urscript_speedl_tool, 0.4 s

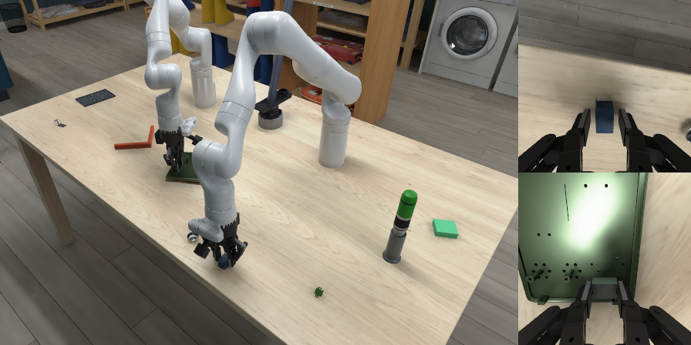R -275 785 1082, 0 100 0, -17 0 -99, 30. L -90 799 691, 0 100 0, -86 0 51, 37. Camera 831, 0 61 80, 100 0 0

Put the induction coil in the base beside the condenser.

speedl(in_tool([0.000, 0.000, 0.000, 0.00, 0.00, 0.00]), a=5) # right
rq_move(255) # right
speedl(in_tool([0.000, 0.000, 0.003, 0.00, 0.00, 0.00]), a=5) # left
rq_move(255) # left
